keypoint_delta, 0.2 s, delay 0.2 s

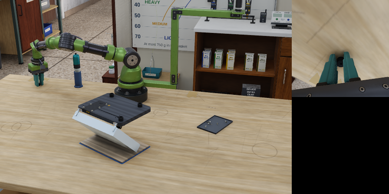R -596 824 2088, -8 99 9, -76 0 -65, 18. Camera 840, 0 40 92, 100 1 0

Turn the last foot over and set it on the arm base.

R503473496488499487514499509
